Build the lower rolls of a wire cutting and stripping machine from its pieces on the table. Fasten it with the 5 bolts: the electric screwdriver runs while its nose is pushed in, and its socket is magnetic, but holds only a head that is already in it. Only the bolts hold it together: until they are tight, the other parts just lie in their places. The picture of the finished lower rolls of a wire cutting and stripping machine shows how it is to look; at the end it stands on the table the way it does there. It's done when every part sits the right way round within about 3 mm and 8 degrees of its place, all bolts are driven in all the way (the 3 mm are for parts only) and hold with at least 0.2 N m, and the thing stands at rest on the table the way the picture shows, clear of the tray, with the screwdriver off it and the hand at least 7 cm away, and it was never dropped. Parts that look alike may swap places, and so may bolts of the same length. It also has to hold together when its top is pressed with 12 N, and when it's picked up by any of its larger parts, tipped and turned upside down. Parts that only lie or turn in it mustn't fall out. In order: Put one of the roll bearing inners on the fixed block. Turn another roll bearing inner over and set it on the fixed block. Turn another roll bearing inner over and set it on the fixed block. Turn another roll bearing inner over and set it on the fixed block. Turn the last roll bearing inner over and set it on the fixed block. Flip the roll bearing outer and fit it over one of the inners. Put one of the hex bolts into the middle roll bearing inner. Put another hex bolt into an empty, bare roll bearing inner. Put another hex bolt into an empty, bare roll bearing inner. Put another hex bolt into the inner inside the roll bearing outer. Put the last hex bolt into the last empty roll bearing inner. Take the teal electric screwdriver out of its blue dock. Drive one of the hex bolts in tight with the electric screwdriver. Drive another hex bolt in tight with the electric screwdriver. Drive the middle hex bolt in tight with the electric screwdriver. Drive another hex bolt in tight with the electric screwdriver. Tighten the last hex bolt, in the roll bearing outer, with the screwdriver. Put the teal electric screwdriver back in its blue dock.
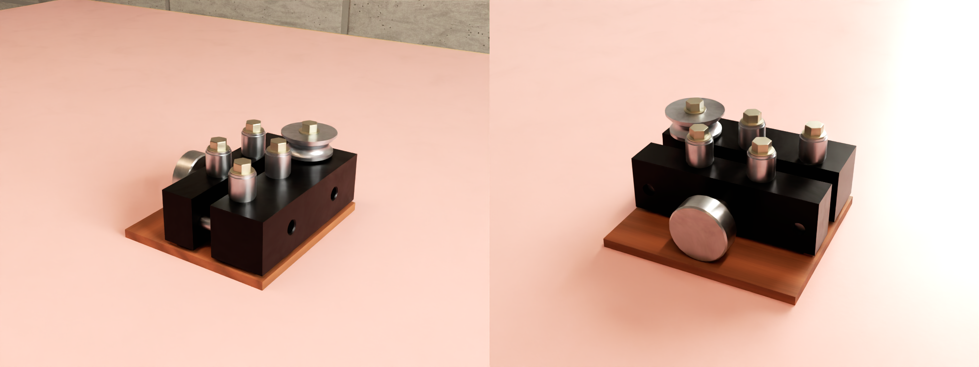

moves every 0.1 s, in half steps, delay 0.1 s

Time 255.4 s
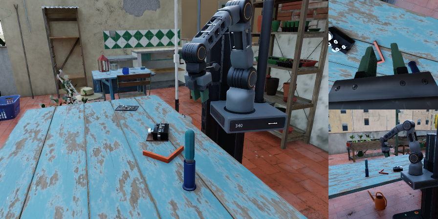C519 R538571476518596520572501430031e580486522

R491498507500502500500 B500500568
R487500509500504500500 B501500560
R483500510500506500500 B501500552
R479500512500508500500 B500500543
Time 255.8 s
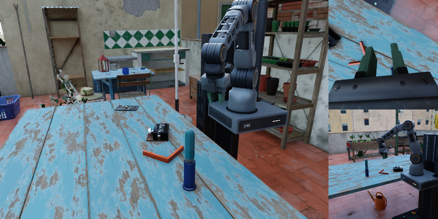C519 R551571468514596523582501443031e586486520

R474500513500508500500 B500500532
R472500515500510500500 B500500519
R470500515500510500500 B500500509
R470500515500510500500 B496500502
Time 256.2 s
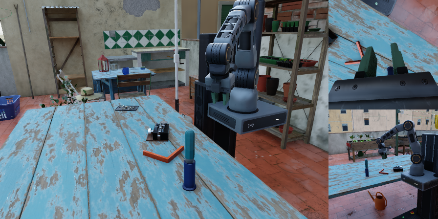C519 R553571467514596523583501445031e588486520

R474500513500508500500 B488500499
R483500510500506500500 B477500498
B466500498
R496500504 B457500497
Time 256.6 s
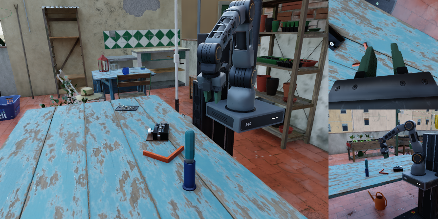C519 R546571475515596522581501441031e585486524

R496500504 B450500497
B443500498
R500498502 B437500499
R502498502 B432500499
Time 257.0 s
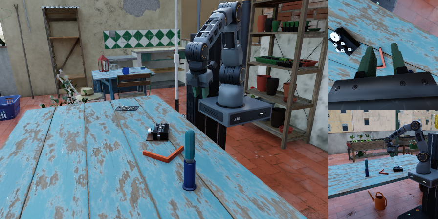C519 R537571495515596522581501441031e576486543

R502500500 B429500499
B428500500
R502500498 B429500500
R502500498 B430500500
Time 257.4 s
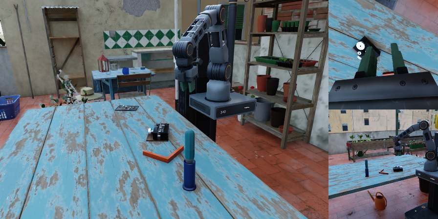C519 R525571522515596522581501441031e565486569

B433500500
B438500500
B445500500
B453500500
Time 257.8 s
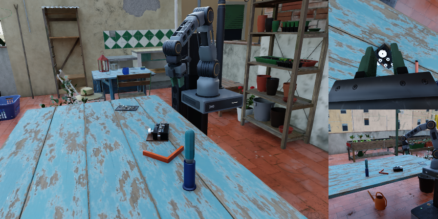C519 R515571547515596522581501441031e554486595

B462500500
B471500500
B481500500
hold
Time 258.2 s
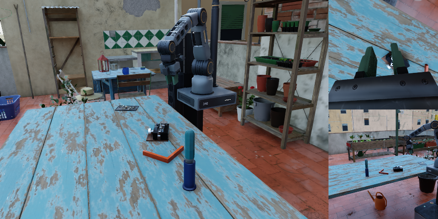C519 R509571560515596522581501441031e547486610

B498500496
R496500502500502500500 B500500488
R485500508500506500500 B500500476
R476500516500508500500 B500500464
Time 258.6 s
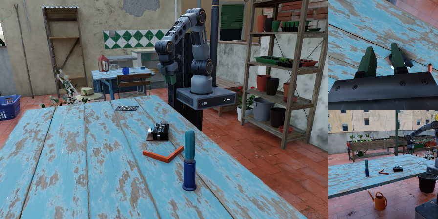C519 R506571563516596521578501438031e546486612

R474500517500510500500 B499500454
R472498521500510500500 B499500444
R474500521500510500500 B499500436
R478500518500510500500 B499500428
